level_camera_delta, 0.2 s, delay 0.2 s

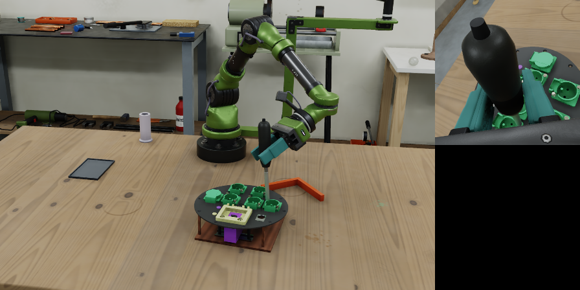R 112 515 1263, -77 51 -38, -35 16 92, 36. Camera 1466, 0 36 93, 100 -1 0

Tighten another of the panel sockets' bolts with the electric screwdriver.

R506498487513499506464
